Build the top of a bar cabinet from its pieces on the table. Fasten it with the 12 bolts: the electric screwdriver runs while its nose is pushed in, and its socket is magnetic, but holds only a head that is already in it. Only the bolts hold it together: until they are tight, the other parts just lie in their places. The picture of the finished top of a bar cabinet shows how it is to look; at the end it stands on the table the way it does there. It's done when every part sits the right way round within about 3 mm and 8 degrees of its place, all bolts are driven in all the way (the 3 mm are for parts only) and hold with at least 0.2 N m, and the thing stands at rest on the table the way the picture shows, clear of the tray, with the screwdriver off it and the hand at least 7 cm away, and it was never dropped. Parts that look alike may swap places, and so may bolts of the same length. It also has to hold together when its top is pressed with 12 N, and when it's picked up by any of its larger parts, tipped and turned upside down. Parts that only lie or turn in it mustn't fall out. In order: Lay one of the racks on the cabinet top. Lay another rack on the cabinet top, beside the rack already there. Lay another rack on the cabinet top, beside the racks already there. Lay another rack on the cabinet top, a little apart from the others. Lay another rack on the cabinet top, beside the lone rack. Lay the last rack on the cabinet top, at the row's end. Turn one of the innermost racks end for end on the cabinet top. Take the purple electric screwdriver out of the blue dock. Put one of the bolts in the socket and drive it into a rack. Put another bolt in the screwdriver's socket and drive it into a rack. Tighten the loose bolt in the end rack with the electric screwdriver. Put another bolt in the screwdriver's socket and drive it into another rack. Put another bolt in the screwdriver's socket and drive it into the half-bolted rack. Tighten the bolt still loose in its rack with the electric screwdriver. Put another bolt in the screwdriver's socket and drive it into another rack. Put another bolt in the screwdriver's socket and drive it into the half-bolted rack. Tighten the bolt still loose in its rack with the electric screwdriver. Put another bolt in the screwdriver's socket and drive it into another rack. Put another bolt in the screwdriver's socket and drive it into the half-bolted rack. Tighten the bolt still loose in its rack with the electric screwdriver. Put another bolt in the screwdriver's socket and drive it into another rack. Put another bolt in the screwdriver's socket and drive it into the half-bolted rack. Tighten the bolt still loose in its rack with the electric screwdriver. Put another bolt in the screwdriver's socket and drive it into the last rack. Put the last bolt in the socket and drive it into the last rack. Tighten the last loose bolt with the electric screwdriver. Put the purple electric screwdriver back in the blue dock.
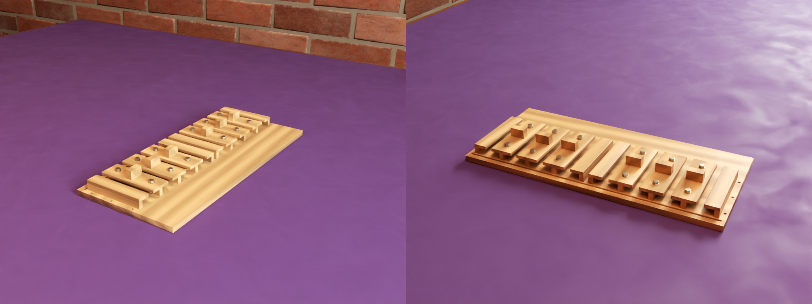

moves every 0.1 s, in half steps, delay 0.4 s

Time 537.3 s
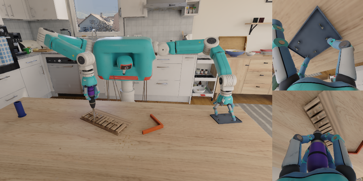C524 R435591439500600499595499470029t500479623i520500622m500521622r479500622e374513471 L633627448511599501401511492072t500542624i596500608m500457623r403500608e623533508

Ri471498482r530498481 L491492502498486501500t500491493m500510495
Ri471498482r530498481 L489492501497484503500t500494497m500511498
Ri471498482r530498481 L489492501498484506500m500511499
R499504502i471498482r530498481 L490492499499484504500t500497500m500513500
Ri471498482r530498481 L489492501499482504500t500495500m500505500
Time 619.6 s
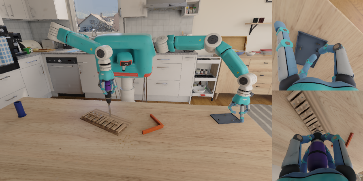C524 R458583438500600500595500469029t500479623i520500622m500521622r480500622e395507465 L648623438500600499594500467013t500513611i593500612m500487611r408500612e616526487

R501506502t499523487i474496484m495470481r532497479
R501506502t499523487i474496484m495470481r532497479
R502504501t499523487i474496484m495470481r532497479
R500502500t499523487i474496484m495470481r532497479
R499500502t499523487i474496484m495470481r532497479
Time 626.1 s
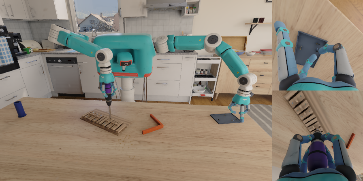C524 R459587438500600500595500469029t500479623i520500622m500521622r480500622e395510464 L648623438500600499594500467013t500513611i593500612m500487611r408500612e616526487

Rt499523487i474496484m495470480r531497480
Rt499523487i474496484m495470481r531497480
Rt499523487i474496484m495470481r531497480
Rt499523487i474496484m495470481r531497480
Rt499523487i474496484m495470481r531497480
Rt499523487i474496484m495470481r531497480
Rt499523487i474496484m495470481r531497480
Rt499523487i474496484m495470481r531497480
Rt499523487i474496484m495470481r531497480
Rt499523487i474496484m495470481r531497480
Rt499523487i474496484m495470481r531497480
Rt499523487i474496484m495470481r531497480
Rt499523487i474496484m495470481r531497480
Rt499523487i474496484m495470481r531497480
Rt499523487i474496484m495470481r531497480
Rt499523487i474496484m495470481r531497480
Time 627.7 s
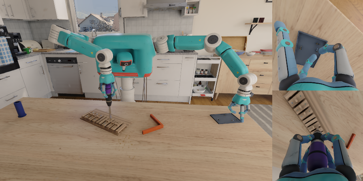C524 R459588438500600500595500469029t500479623i520500622m500521622r480500622e396510464 L648623438500600499594500467013t500513611i593500612m500487611r408500612e616526487

R499494502t499523487i474496484m495470481r531497480
R499492502t499523487i474496484m495470481r531497480
R499490502t499523487i474496484m495470481r531497480
R499488502t499523487i474496484m495470481r531497480
Rt499523487i474496484m495470481r531497480
R499494502t499523487i474496484m495470481r531497480
R501498502t499523487i474496484m495470481r531497480
Rt499523487i474496484m495470481r531497480
R501498502t499523487i474496484m495470481r531497480
R499500502t499523487i474496484m495470481r531497480
R499500502t499523487i474496484m495470481r531497480
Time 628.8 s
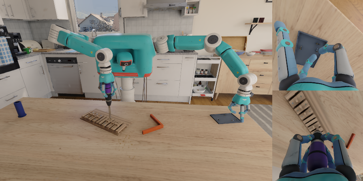C524 R458587438500600500595500469029t500479623i520500622m500521622r480500622e395510464 L648623438500600499594500467013t500513611i593500612m500487611r408500612e616526487

R502498501t499523487i474496484m495470481r531497480
R502498501t499523487i474496484m495470481r531497480
R501498502t499523487i474496484m495470481r531497480
R499498502t499523487i474496484m495470481r531497480
R499498502t499523487i474496484m495470481r531497480
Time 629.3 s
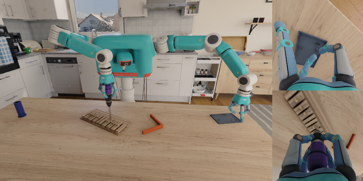C524 R458588438500600500595500469029t500479623i520500622m500521622r480500622e395510464 L648623438500600499594500467013t500513611i593500612m500487611r408500612e616526487

R499498502t499523487i474496484m495470481r531497480
R499498502t499523487i474496484m495470481r531497480
R499496502t499523487i474496484m495470480r531497480
Rt499523487i474496484m495470480r531497480
Rt499523487i474496484m495470481r531497480
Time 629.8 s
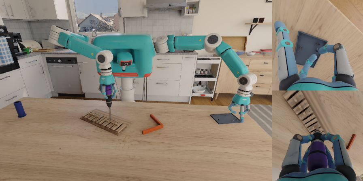C524 R459589438500600500595500469029t500479623i520500622m500521622r480500622e396511464 L648623438500600499594500467013t500513611i593500612m500487611r408500612e616526487

Rt499523487i474496484m495470481r531497480
Rt499523487i473496484m495470481r531497480
Rt499523487i473496484m495470481r531497480
Rt499523487i474496484m495470481r531497480
Rt499523487i474496484m495470481r531497480
Rt499523487i474496484m495470481r531497480
Rt499523487i473496484m495470481r531497480
Rt499523487i473496484m495470481r531497480
Rt499523487i473496484m495470481r531497480
Rt499523487i473496484m495470481r531497480
Rt499523487i473496484m495470481r531497480
Rt499523487i473496484m495470481r531497480
Rt499523487i473496484m495470481r531497480
Rt499523487i473496484m495470481r531497480
Rt499523487i473496484m495470481r531497480
Rt499523487i473496484m495470481r531497480
Rt499523487i473496484m495470481r531497480
Rt499523487i473496484m495470481r531497480
Rt499523487i473496484m495470481r531497480
Rt499523487i473496484m495470481r531497480
Rt499523487i473496484m495470481r531497480
R499500502t499523487i473496484m495470481r531497480
R499502502t499523487i473496484m495470481r531497480
R499504502t499523488i473496484m495470481r531497481
R499506502t499523488i473496484m495470481r531497481
Rt499523488i473496484m495470481r531497481
R499504502t499523487i474496484m495470481r531497480
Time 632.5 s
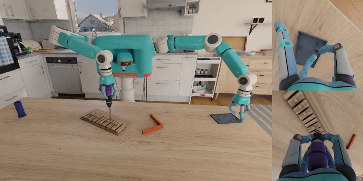C524 R459590438500600500595500469029t500479623i520500622m500521622r480500622e396511464 L648623438500600499594500467013t500513611i593500612m500487611r408500612e616526487

Rt499523487i474496484m495470481r531497480
Rt499523487i474496484m495470481r531497480
Rt499523487i474496484m495470481r531497481
Rt499523487i474496484m495470481r531497481
Rt499523487i474496484m495470481r531497481
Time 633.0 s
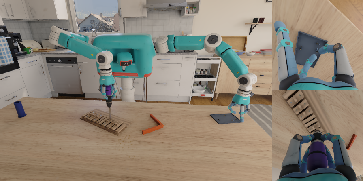C524 R459590438500600500595500469029t500479623i520500622m500521622r480500622e396512464 L648623438500600499594500467013t500513611i593500612m500487611r408500612e616526487

Rt499523487i474496484m495470481r531497480
Rt499523487i474496484m495470481r531497480
Rt499523487i474496484m495470481r531497480
Rt499523487i474496484m495470481r531497480
Rt499523487i474496484m495470481r531497480
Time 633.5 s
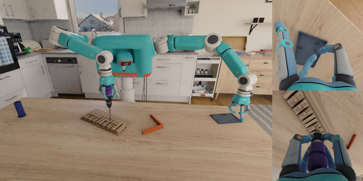C524 R459590438500600500595500469029t500479623i520500622m500521622r480500622e396512464 L648623438500600499594500467013t500513611i593500612m500487611r408500612e616526487

Rt499523487i474496484m495470481r531497480
Rt499523487i474496484m495470481r531497480
Rt499523487i474496484m495470481r531497480
Rt499523487i474496484m495470481r531497480
Rt499523487i474496484m495470481r531497480
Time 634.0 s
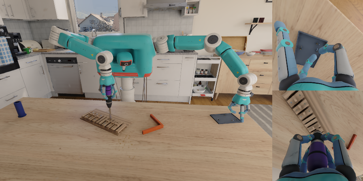C524 R459590438500600500595500469029t500479623i520500622m500521622r480500622e396512464 L648623438500600499594500467013t500513611i593500612m500487611r408500612e616526487

Rt499523487i474496484m495470481r531497480
Rt499523487i474496484m495470481r531497480
Rt499523487i474496484m495470481r531497480
Rt499523487i474496484m495470481r531497480
Rt499523487i474496484m495470481r531497480
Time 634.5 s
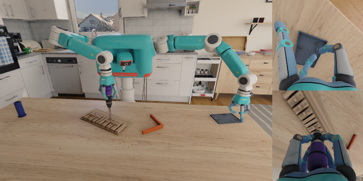C524 R459590438500600500595500469029t500479623i520500622m500521622r480500622e396512464 L648623438500600499594500467013t500513611i593500612m500487611r408500612e616526487

Rt499523487i474496484m495470481r531497480
Rt499523487i474496484m495470481r531497480
Rt499523487i474496484m495470481r531497480
Rt499523487i474496484m495470481r531497480
Rt499523487i474496484m495470481r531497480
Rt499523487i474496484m495470481r531497480
Rt499523487i474496484m495470481r531497480
Rt499523487i474496484m495470481r531497480
Rt499523487i474496484m495470481r531497480
R501504502t499523487i474496485m495470481r531497481
Rt499523487i474496485m495470481r531497481
R499506502t499523487i474496484m495470481r531497480
Rt499523487i474496484m495470481r531497480
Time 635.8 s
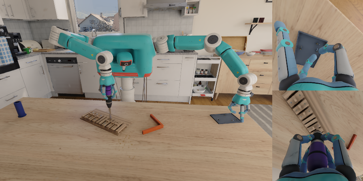C524 R459590438500600500595500469029t500479623i520500622m500521622r480500622e396512464 L648623438500600499594500467013t500513611i593500612m500487611r408500612e616526487

Rt499523487i474496485m495470481r531497481
Rt499523487i474496485m495470481r531497481
Rt499523487i474496485m495470481r531497481
R499504502t499523487i474496484m495470481r531497480
Rt499523487i474496484m495470481r531497480
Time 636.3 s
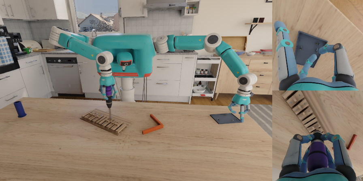C524 R459591438500600500595500469029t500479623i520500622m500521622r480500622e396512464 L648623438500600499594500467013t500513611i593500612m500487611r408500612e616526487

Rt499523487i474496485m495470481r531497481
R499504502t499523487i474496485m495470481r531497481
Rt499523487i474496485m495470481r531497481
R499506502t499523487i474496484m495470481r531497480
Rt499523487i474496484m495470481r531497480
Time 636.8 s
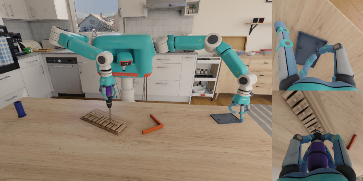C524 R459591438500600500595500469029t500479623i520500622m500521622r480500622e396512463 L648623438500600499594500467013t500513611i593500612m500487611r408500612e616526487

Rt499523487i474496485m495470481r531497481
Rt499523487i474496485m495470481r531497481
Rt499523487i474496485m495470481r531497481
Rt499523487i474496484m495470481r531497480
Rt499523487i474496484m495470481r531497480
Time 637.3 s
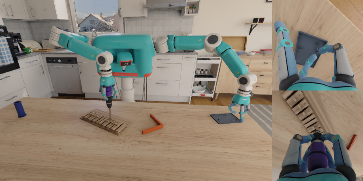C524 R459591438500600500595500469029t500479623i520500622m500521622r480500622e396512463 L648623438500600499594500467013t500513611i593500612m500487611r408500612e616526487

Rt499523487i474496485m495470481r531497481
Rt499523487i474496485m495470481r530497481
Rt499523487i474496485m495470481r530497481
Rt499523487i474496485m495470481r530497481
Rt499523487i474496485m495470481r531497481
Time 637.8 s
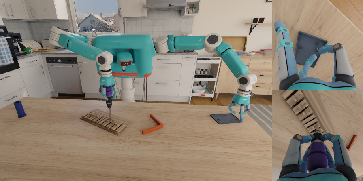C524 R459591438500600500595500470029t500479623i520500622m500521622r480500622e396512463 L648623438500600499594500467013t500513611i593500612m500487611r408500612e616526487

Rt499523487i474496485m495470481r531497481
Rt499523487i474496485m495470481r530497481
Rt499523487i474496485m495470481r530497481
Rt499523487i474496485m495470481r530497481
Rt499523487i474496485m495470481r531497481
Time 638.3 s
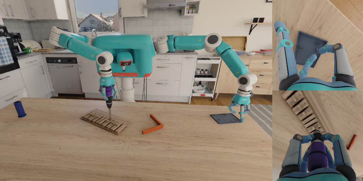C524 R459591438500600500595500469029t500479623i520500622m500521622r480500622e396512463 L648623438500600499594500467013t500513611i593500612m500487611r408500612e616526487

Rt499523487i474496485m495470481r531497481
Rt499523487i474496485m495470481r530497481
Rt499523487i474496485m495470481r530497481
Rt499523487i474496485m495470481r530497481
Rt499523487i474496485m495470481r531497481
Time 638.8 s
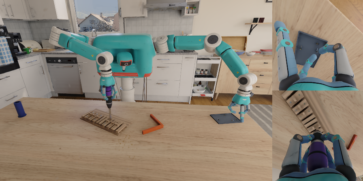C524 R459591438500600500595500469029t500479623i520500622m500521622r480500622e396512463 L648623438500600499594500467013t500513611i593500612m500487611r408500612e616526487

Rt499523487i474496485m495470481r531497481
Rt499523487i474496485m495470481r530497481
Rt499523487i474496485m495470481r530497481
Rt499523487i474496485m495470481r530497481
Rt499523487i474496485m495470481r531497481
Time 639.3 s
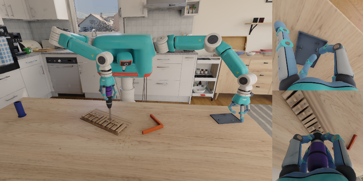C524 R459591438500600500595500469029t500479623i520500622m500521622r480500622e396512463 L648623438500600499594500467013t500513611i593500612m500487611r408500612e616526487

Rt499523487i474496485m495470481r531497481
R499502502502498501500t499523487i474496485m495470481r530497481
R499500502500496500500t499523487i474496485m495470481r530497481
R501496502500494500500t499523487i474496485m495470481r530497481
R495494503499494498500t499523487i474496485m495470481r531497481
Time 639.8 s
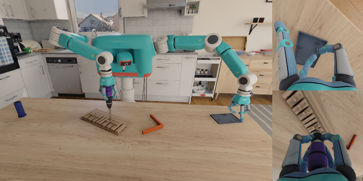C524 R459591438500600500595500469029t500479623i520500622m500521622r480500622e396512463 L648623438500600499594500467013t500513611i593500612m500487611r408500612e616526487

R486496506497494491500t499523487i474496485m495470481r531497481
R474498509495496482500t499523487i474496485m495470481r531497481
R465500513493498475500t499523487i474496485m495470481r531497481
R460502515491500472500i474496484m495470481r531497480
R458504515490500470500t499523487i474496485m495470481r531497480
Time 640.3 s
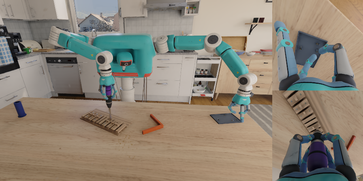C524 R458591438501600499596499473029t500479623i520500622m500521622r480500622e395512464 L648623438500600499594500467013t500513611i593500612m500487611r408500612e616526487

R456508514490500470500t499523486i474496484m495470481r531497480
R456510514490500470500t499523486i474496484m495470481r531497480e419522543
R460512515492500471500t499523487i474496485m495470481r531497480
R463514514492500471500t499523487i474496485m495470481r531497480
R467514511491500474500t499523487i474496485m495470481r531497480
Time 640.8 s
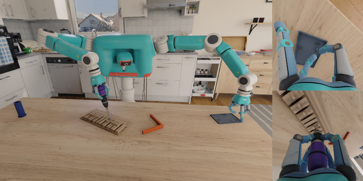C524 R449592441525596492593474476029t500479623i520500622m500521622r479500622e375514470 L648623438500600499594500467013t500513611i593500612m500487611r408500612e616526487

R476510510493500481500t499523487i474496485m495470481r531497480
R488504507495500488500t499523487i474496485m495470481r531497480
Rt499523487i474496485m495470481r531497480
Rt499523487i474496485m495470481r531497480
Rt499523487i474496485m495470481r531497480
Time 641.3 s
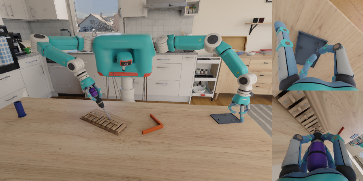C524 R439595444548586484584449479029t500479623i520500622m500521622r480500622e355521482 L648623438500600499594500467013t500513611i593500612m500487611r408500612e616526487

R500496500t499523487i474496485m495470481r531497480
Rt499523487i474496485m495470481r531497480
Rt499523487i474496485m495470481r531497480
Rt499523487i474496485m495470481r531497480
Rt499523487i474496485m495470481r531497480
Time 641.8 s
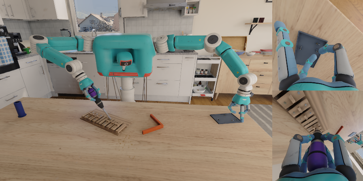C524 R438596445551584483582446479029t500479623i520500622m500521622r480500622e352523485 L648623438500600499594500467013t500513611i593500612m500487611r408500612e616526487

Rt499523487i474496485m495470481r531497480
Rt499523487i474496485m495470481r531497480
Rt499523487i474496485m495470481r531497480
Rt499523487i474496485m495470481r531497480
Rt499523487i474496485m495470481r531497480
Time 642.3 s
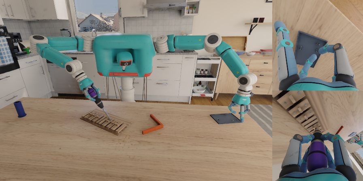C524 R438596445551584483582446479029t500479623i520500622m500521622r480500622e352523485 L648623438500600499594500467013t500513611i593500612m500487611r408500612e616526487

Rt499523487i474496485m495470481r531497480
Rt499523487i474496485m495470481r531497480
Rt499523487i474496485m495470481r531497480
Rt499523487i474496485m495470481r531497480
Rt499523487i474496485m495470481r531497480
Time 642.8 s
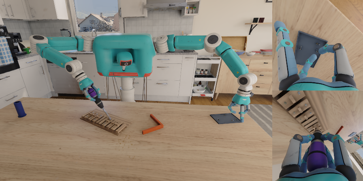C524 R438596445551584483582446479029t500479623i520500622m500521622r480500622e352523485 L648623438500600499594500467013t500513611i593500612m500487611r408500612e616526487

Rt499523487i474496485m495470481r531497480
Rt499523487i474496485m495470481r531497480
Rt499523487i474496485m495470481r531497480
Rt499523487i474496485m495470481r531497480
Rt499523487i474496485m495470481r531497480
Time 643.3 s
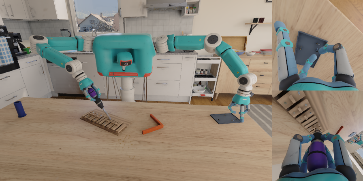C524 R438596445551584483582446479029t500479623i520500622m500521622r480500622e352523485 L648623438500600499594500467013t500513611i593500612m500487611r408500612e616526487

Rt499523487i474496485m495470481r531497480
Rt499523487i474496485m495470481r531497480 L499498502
Rt499523487i474496485m495470481r531497480 L499502502500502500500
Rt499523487i474496485m495470481r531497480 L501508502
Rt499523487i474496485m495470481r531497480 L500520500500506500500
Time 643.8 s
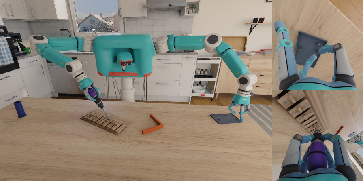C524 R438596445551584483582446479029t500479623i520500622m500521622r480500622e352523485 L648623438500600499594500467013t500513611i593500612m500487611r408500612e616526487

Rt499523487i474496485m495470481r531497480 L499528502500510500500
Rt499523487i474496485m495470481r531497480 L499530502500508500500
Rt499523487i474496485m495470481r531497480 L499530502500506500500
Rt499523487i474496485m495470481r531497480 L500524500498506499500
Rt499523487i474496485m495470481r531497480 L500516500
